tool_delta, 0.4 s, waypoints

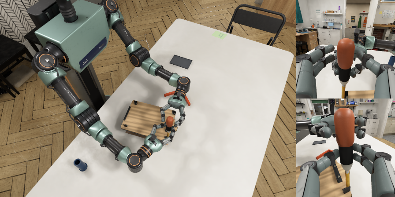R 53 879 415, 66 6 75, 75 -2 -66, 22, tips 0 -19 145, 12 20 146, -12 20 147. L 61 834 426, -37 -3 -93, -93 0 37, 46, tips 0 32 145, 12 -31 147, -12 -31 146. Base. Camera 1088, -4 83 56, 100 5 0

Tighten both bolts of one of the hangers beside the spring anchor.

R500500500500500500485t500530484i500472488m500472488 L502500498500504500499t500498500i500502500m500502500 B500500500
